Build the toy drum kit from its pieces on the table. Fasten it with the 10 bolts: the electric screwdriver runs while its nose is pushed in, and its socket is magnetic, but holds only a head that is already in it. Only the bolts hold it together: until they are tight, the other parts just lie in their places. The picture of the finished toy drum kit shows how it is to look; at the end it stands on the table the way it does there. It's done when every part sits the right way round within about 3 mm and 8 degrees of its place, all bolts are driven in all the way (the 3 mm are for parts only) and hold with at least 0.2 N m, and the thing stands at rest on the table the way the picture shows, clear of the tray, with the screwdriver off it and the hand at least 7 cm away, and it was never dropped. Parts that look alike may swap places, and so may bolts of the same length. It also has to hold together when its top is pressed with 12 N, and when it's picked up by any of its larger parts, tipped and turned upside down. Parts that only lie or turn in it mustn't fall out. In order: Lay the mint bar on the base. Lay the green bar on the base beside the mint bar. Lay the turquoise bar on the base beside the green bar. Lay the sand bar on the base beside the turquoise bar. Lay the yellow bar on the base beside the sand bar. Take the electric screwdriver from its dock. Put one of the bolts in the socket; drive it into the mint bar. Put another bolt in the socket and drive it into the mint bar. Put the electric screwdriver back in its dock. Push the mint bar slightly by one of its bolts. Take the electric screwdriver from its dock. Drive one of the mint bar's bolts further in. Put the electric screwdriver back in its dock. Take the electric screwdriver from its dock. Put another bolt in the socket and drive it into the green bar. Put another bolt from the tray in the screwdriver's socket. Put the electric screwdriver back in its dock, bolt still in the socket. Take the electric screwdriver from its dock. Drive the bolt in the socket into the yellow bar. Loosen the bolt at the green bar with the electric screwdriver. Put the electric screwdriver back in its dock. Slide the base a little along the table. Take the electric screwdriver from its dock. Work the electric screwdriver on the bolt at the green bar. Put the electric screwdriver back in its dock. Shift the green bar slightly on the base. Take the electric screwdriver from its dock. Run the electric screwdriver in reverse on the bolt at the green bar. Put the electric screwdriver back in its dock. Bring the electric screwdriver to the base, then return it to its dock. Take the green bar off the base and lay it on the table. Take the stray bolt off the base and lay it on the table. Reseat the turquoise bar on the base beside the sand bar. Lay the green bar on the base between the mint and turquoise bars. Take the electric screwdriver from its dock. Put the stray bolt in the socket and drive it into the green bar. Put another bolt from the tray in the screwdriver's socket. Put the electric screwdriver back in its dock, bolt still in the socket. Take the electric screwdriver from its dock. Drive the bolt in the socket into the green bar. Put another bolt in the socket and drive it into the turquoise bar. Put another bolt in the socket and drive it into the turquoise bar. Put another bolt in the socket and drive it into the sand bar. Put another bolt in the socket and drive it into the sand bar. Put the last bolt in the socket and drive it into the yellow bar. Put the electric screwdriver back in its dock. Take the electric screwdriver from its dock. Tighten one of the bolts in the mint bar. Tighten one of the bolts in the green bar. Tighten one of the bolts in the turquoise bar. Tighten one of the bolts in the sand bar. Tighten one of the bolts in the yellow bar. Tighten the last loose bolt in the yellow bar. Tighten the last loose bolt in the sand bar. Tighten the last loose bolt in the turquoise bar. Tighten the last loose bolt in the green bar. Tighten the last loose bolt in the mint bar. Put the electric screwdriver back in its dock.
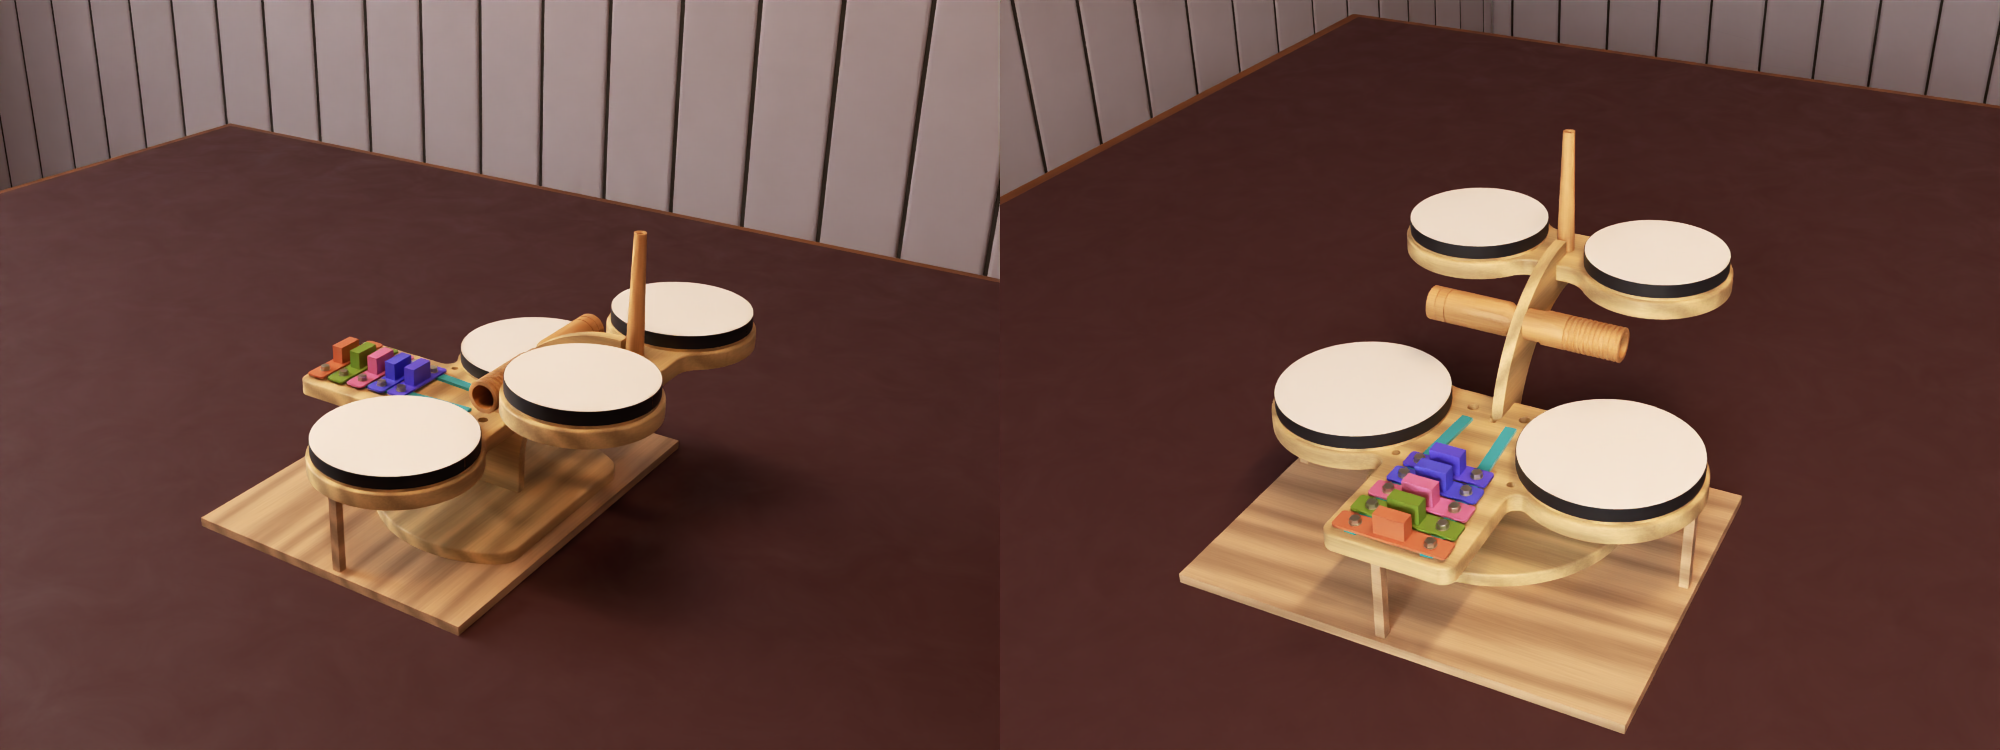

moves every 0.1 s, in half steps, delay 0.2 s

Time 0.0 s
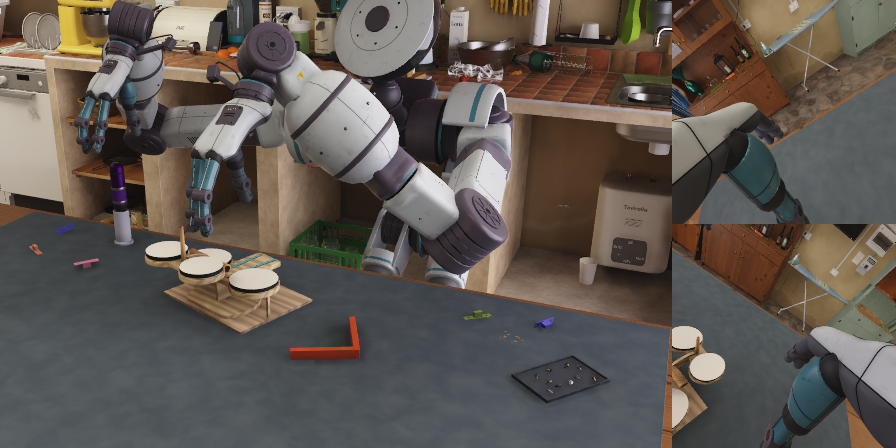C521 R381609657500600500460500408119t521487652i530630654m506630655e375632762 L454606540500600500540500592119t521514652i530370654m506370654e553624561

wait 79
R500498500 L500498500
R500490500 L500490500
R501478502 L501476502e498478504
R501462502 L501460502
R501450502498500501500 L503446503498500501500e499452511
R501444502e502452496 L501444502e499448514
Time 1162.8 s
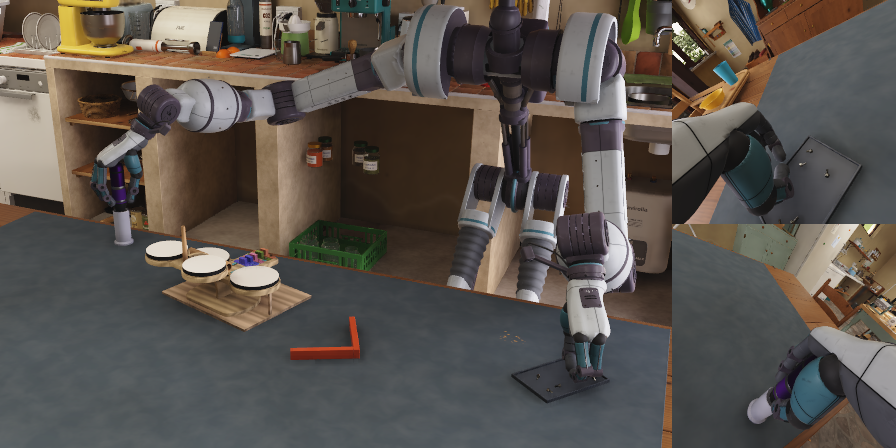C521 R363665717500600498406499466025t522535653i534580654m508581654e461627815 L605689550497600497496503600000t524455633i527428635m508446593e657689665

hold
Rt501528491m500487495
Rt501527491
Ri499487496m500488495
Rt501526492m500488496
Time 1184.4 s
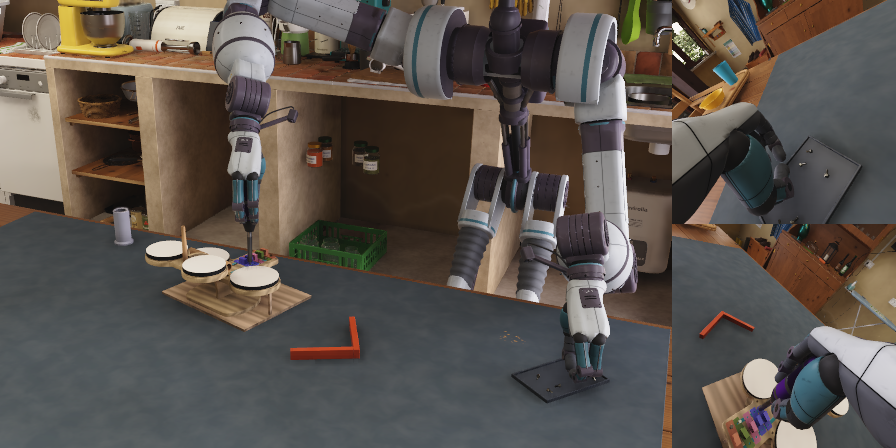C521 R453647644500600501489501401025t522535653i534578654m509581654e445542771 L605689550497600497496503600000t524455633i527428635m508446593e658689665

R497498499
hold
hold
hold
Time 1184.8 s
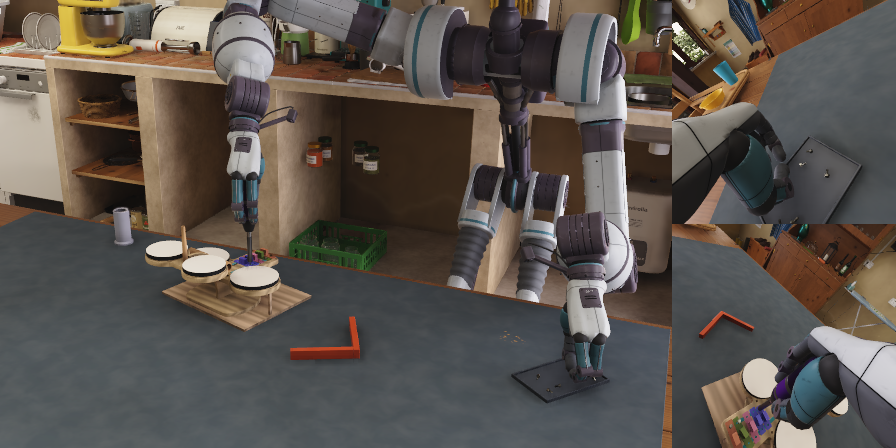C521 R452647644500600502489501401025t521535653i534578654m509581654e445542772 L605689550497600497496503600000t524455633i527428635m508446593e658689665

hold
hold
R500500500
hold
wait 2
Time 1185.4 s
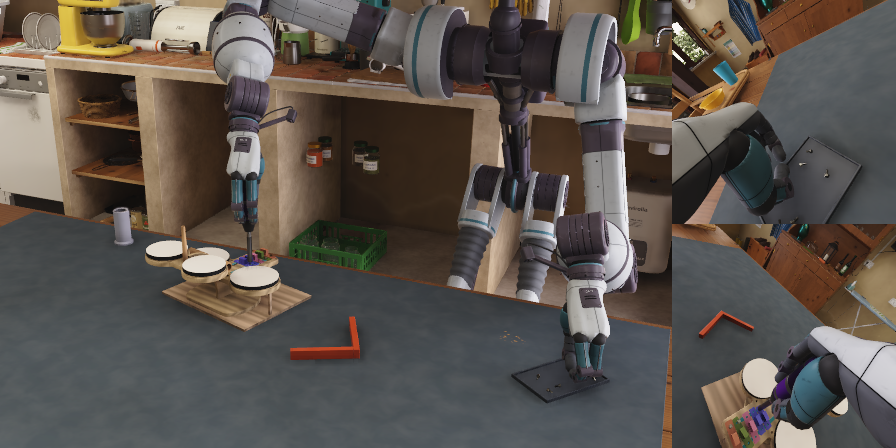C521 R452647644500600502489501401025t521535653i534578654m509581654e445542771 L605689550497600497496503600000t524455633i527428635m508446593e658689665

hold
hold
hold
hold
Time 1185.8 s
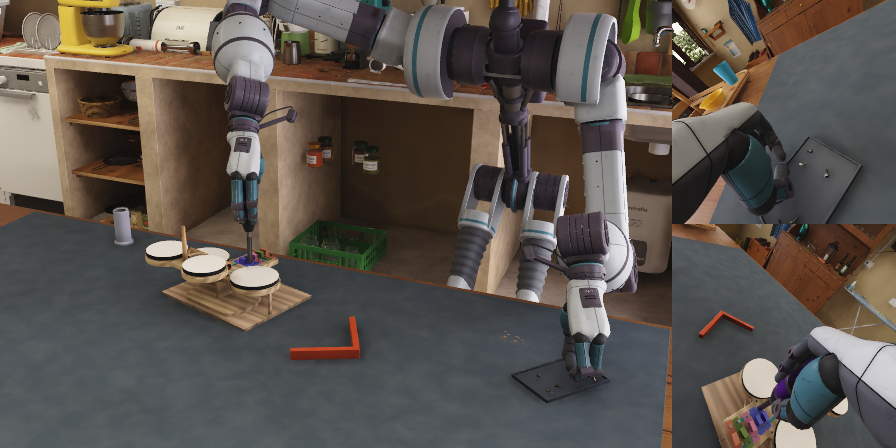C521 R453647644500600502489502401025t521535653i534578654m509581654e445542771 L605689550497600497496503600000t524455633i527428635m508446593e658689665

R500498500
R500496500501500502500
R499496498
R499496498
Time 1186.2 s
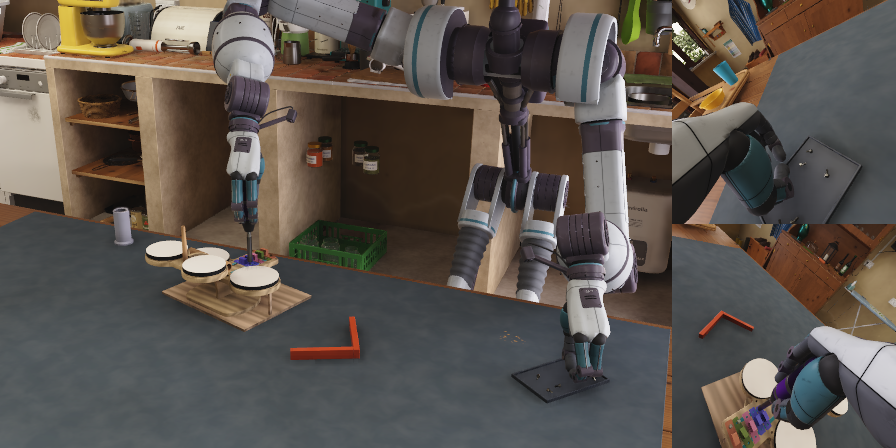C521 R452647644500600502489502401025t521535653i534578654m509581654e445542771 L605689550497600497496503600000t524455633i527428635m508446593e658690665

R497496499
hold
hold
Rt502524493
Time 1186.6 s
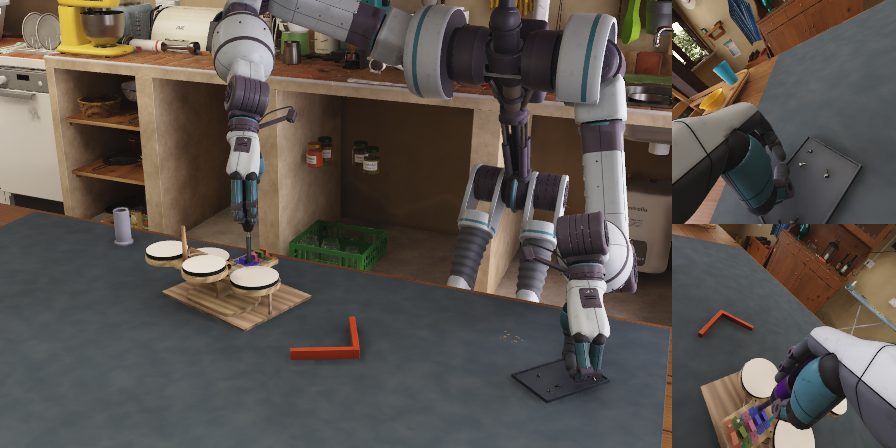C521 R452647644499600502489502401025t521535653i534578654m509581654e445542771 L605689550497600497496503600000t524455633i527428635m508446593e658689665

R502498499
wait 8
R500498500
hold
R502500499
R502500499
R500500500
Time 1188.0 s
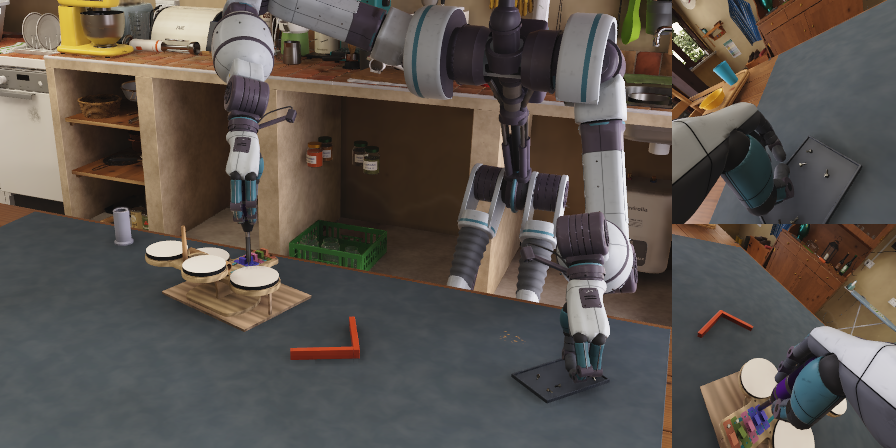C521 R452647644499600502489502401025t521535653i534578654m509581654e445541771 L605689550497600497496503600000t524455633i527428635m508446593e658689665

R500500500
R500502500
hold
R499500498
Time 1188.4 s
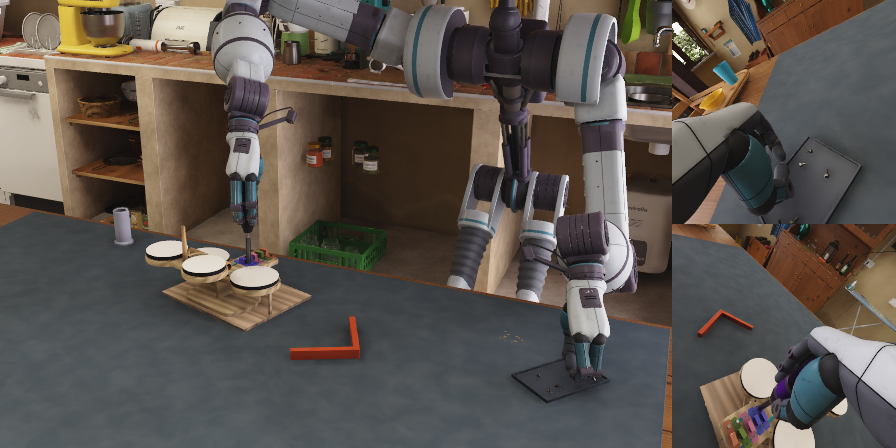C521 R452648643499600502489502401025t521535653i534578654m509581654e445542770 L605689550497600497496503600000t524455633i527428635m508446593e658689665

R499500498
R501500497
R504500500
R506502501
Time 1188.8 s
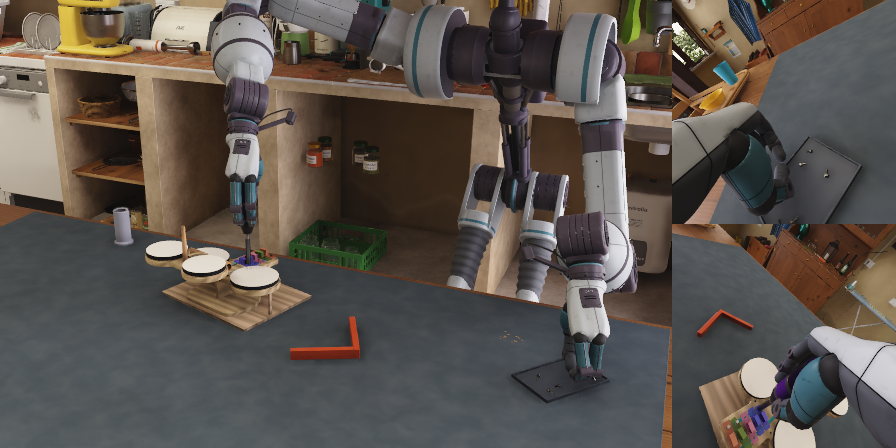C521 R452648643499600502489502401025t521535653i534578654m509581654e445541770 L605689550497600497496503600000t524455633i527428635m508446593e658689665

R505502504
R501500506
R499500506
R496500505
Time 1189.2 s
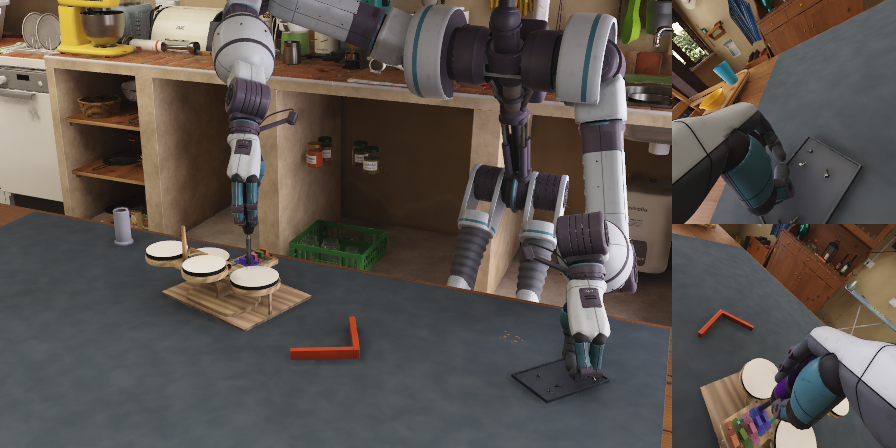C521 R453648644499600502489502401025t521535653i534578654m509581654e445542770 L605689550497600497496503600000t524455633i527428635m508446593e658689665

R495500503
R494500499i497489497
hold
R498500497
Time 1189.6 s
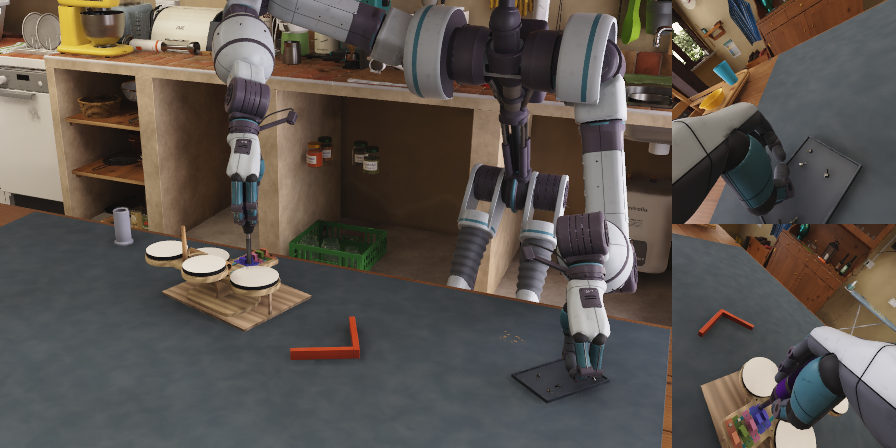C521 R452648644499600502489502401025t521535653i534578654m509581654e445542771 L605689550497600497496503600000t524455633i527428635m508446593e658689665

R500500496
R502498496
R505500497
R506500499
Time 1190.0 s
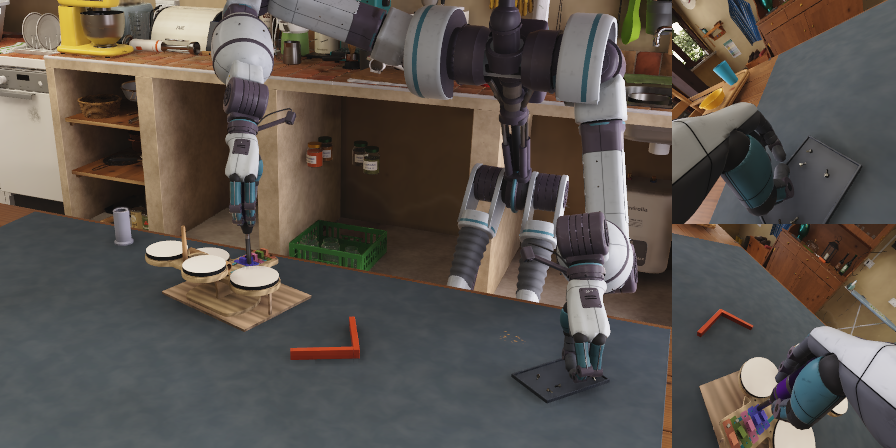C521 R452648643499600502489502401025t521535653i533579654m509581654e445542770 L605689550497600497496503600000t524455633i527428635m508446593e658689665

R506498501
R503498505
R501500506
Rt502523493
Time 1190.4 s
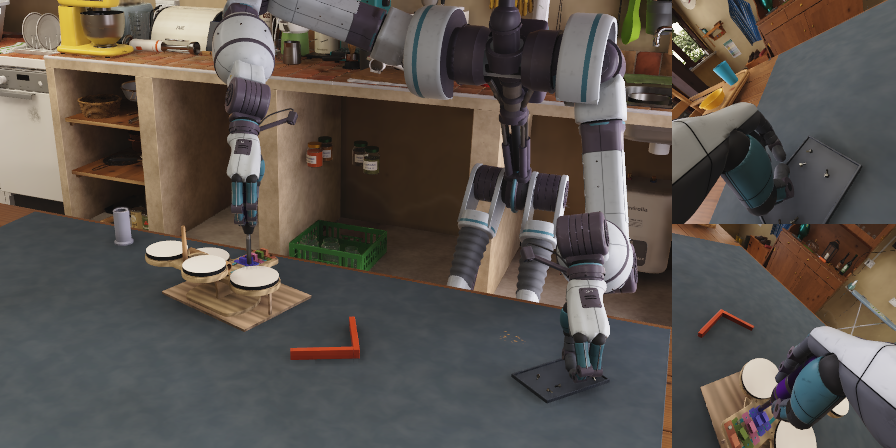C521 R453648643499600502489502401025t521535653i533579654m509581654e445541770 L605689550497600497496503600000t524455633i527428635m508446593e658689665

R499498503
R498498501
R497500499
R497500499
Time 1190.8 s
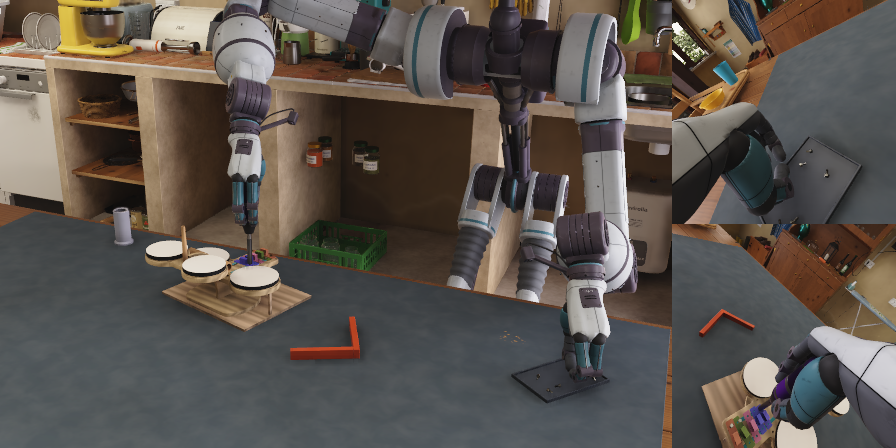C521 R453648644499600502489502401025t522535653i533579654m509581654e445542771 L605689550497600497496503600000t524455633i527428635m508446593e658689665

R497500499
R499500498
R501500497
R502500499
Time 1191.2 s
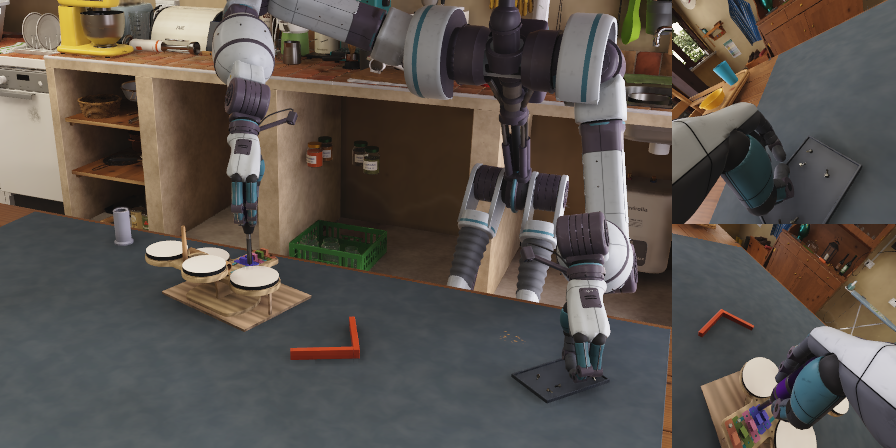C521 R452648644499600502489502401025t522535653i533579654m509581654e445542771 L605689550497600497496503600000t524455633i527428635m508446593e658689665

R503500501
hold
hold
hold
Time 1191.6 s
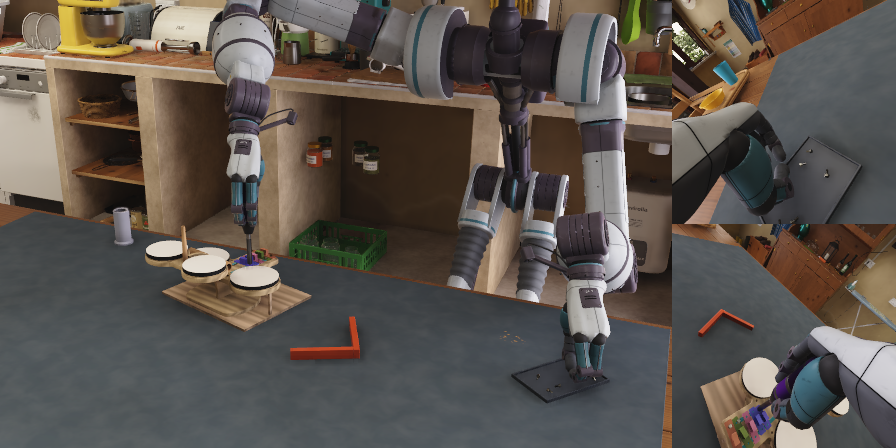C521 R453648644499600502489502401025t522535653i533579654m509581654e445542770 L605689550497600497496503600000t524455633i527428635m508446593e658689665

Rt501523493
hold
hold
hold
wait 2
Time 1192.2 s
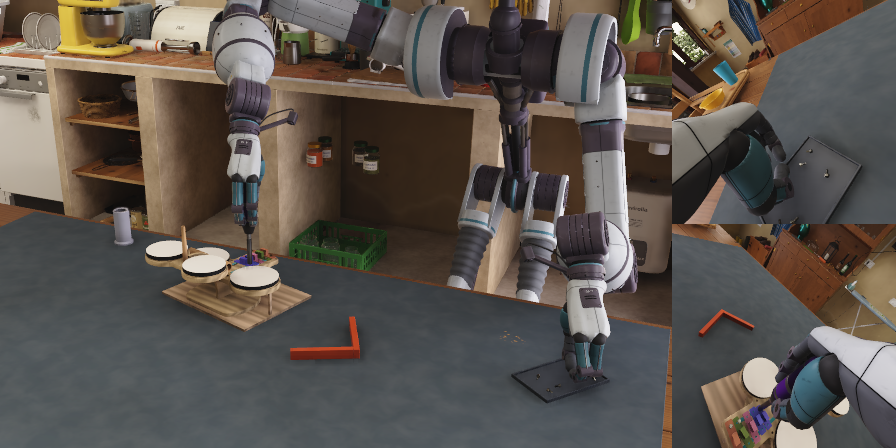C521 R453648644499600502489502401025t522535653i533579654m509581654e445542770 L605689550497600497496503600000t524455633i527428635m508446593e658689665

hold
hold
hold
hold
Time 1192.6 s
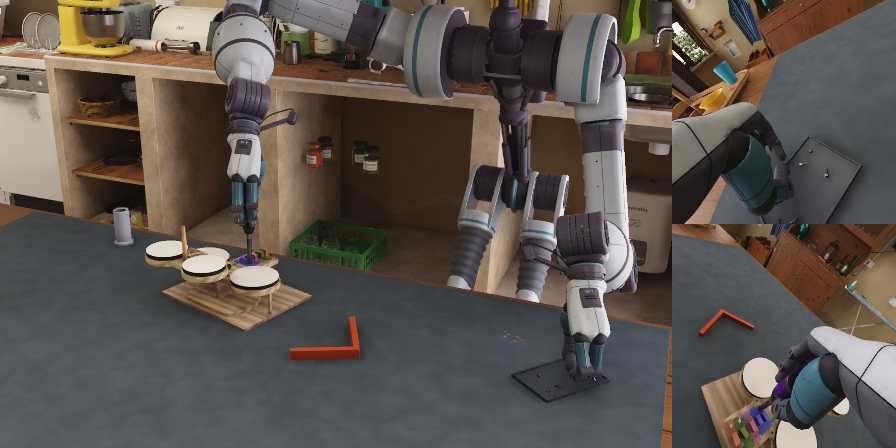C521 R453648644499600502489502401025t522535653i533579654m509581654e445542770 L605689550497600497496503600000t524455633i527428635m508446593e658689665

hold
hold
R501498502
R500498500
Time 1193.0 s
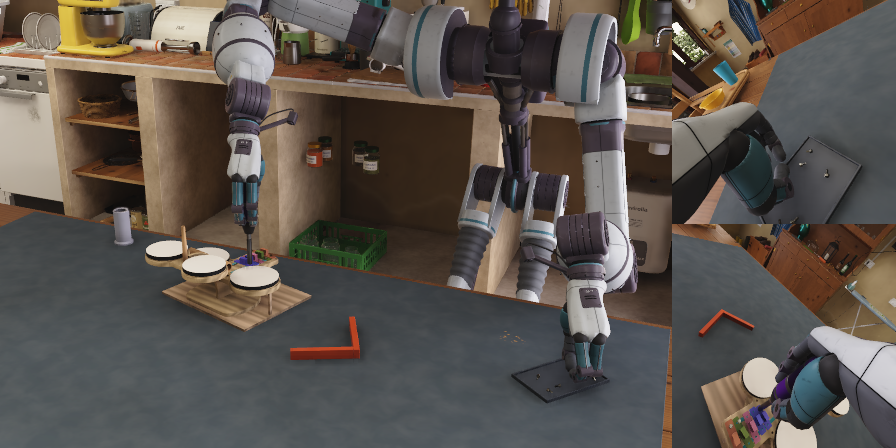C521 R453648644499600502489502401025t522535653i533579654m509581654e445542770 L605689550497600497496503600000t524455633i527428635m508446593e658689665

hold
R501500497
hold
R503500501
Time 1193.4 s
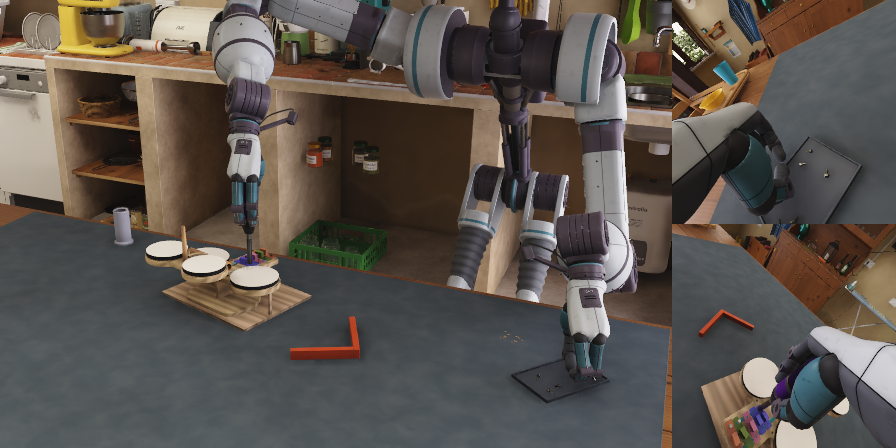C521 R453648643499600502489502401025t522535653i533579654m509581654e445542770 L605689550497600497496503600000t524455633i527428635m508446593e658689665

hold
R502500503
R500500504t500523493
R498500504
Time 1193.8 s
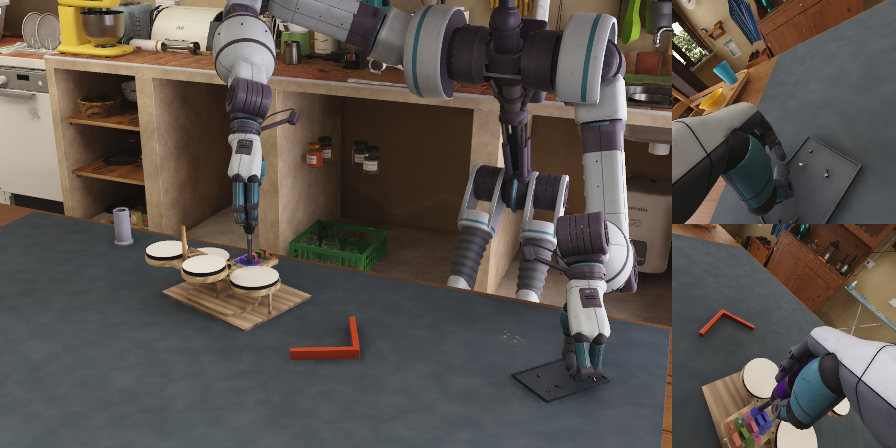C521 R453648644499600502489502401025t521535653i533579654m509581654e445542770 L605689550497600497496503600000t524455633i527428635m508446593e658689665

R497500502
R496498500t501523493
R497500499
R498500497
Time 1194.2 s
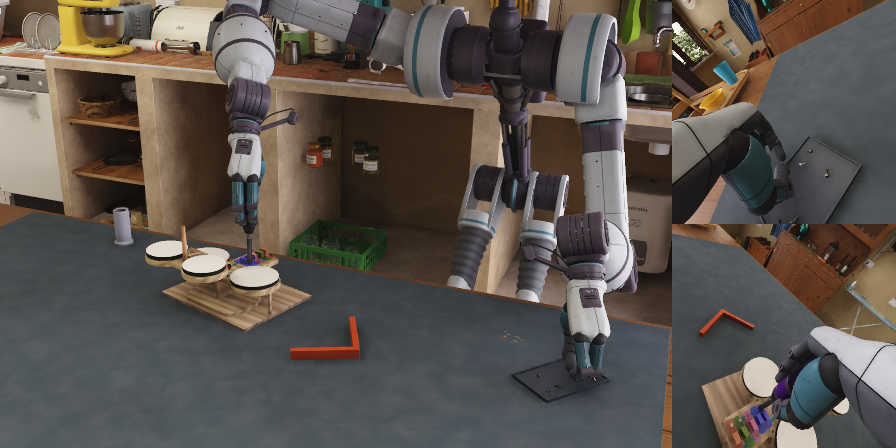C521 R452648644499600502489502401025t521535653i533579654m509581654e445542771 L605689550497600497496503600000t524455633i527428635m508446593e658689665

hold
R501500497
R503500498
hold
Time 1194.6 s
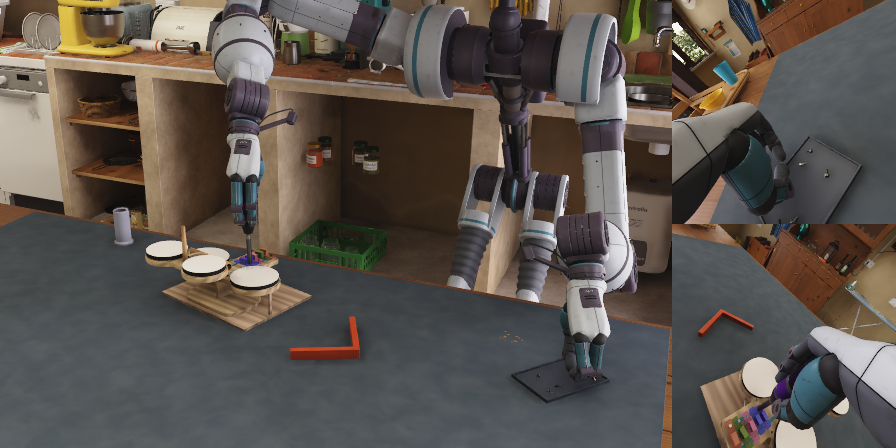C521 R452648644499600502489502401025t521535653i533579654m509581654e445542770 L605689550497600497496503600000t524455633i527428635m508446593e658689665

R501500502
R501500502
hold
hold
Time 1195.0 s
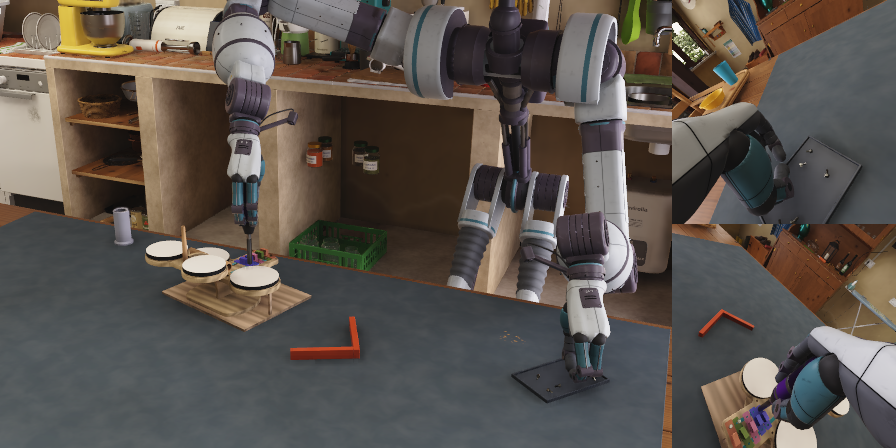C521 R453648644499600502489502401025t521535653i533579654m509581654e445542770 L605689550497600497496503600000t524455633i527428635m508446593e658689665

hold
hold
hold
hold
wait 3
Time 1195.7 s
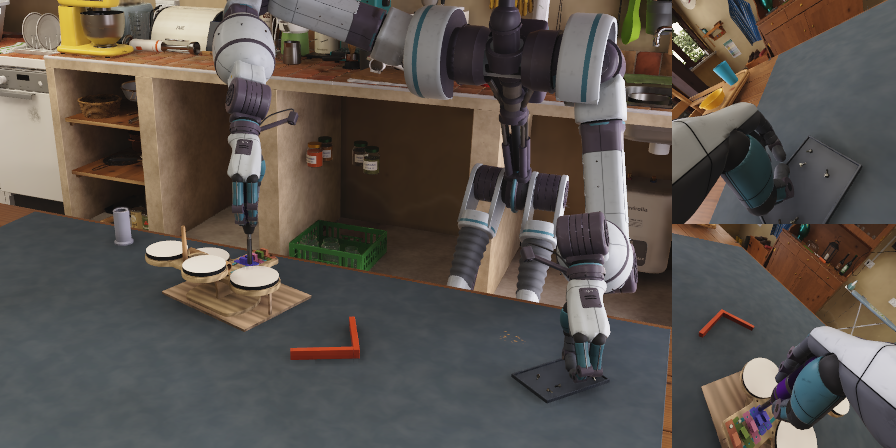C521 R453648644499600502489502401025t521535653i533579654m509581654e445542770 L605689550497600497496503600000t524455633i527428635m508446593e658689665

hold
hold
hold
hold
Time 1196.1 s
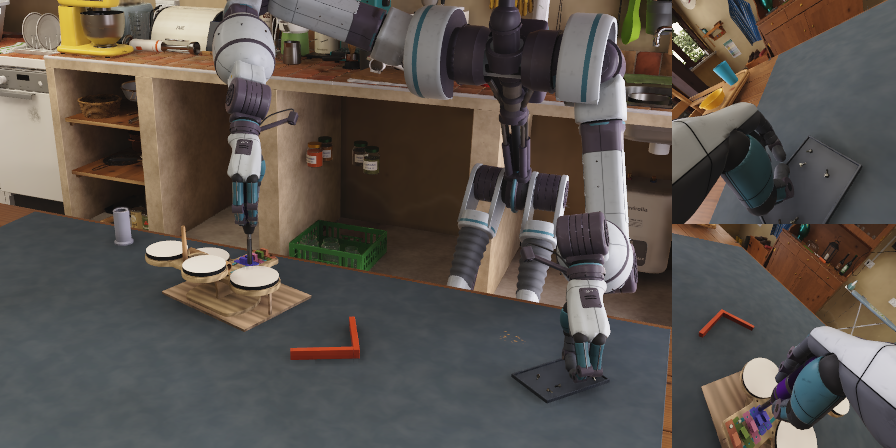C521 R453648644499600502489502401025t521535653i533579654m509581654e445542770 L605689550497600497496503600000t524455633i527428635m508446593e658689665

hold
R501498502
hold
R501500502
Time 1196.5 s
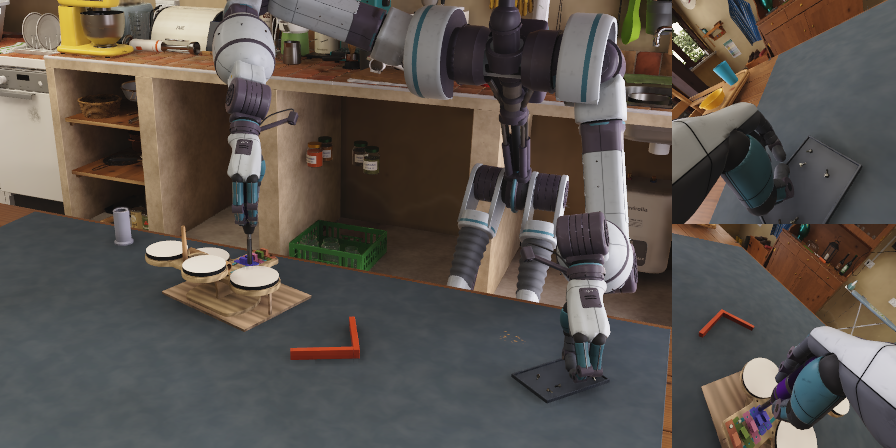C521 R453648644499600502489502401025t521535653i533579654m509581654e445542770 L605689550497600497496503600000t524455633i527428635m508446593e658689665

R499500503
hold
R497498502
R496500498
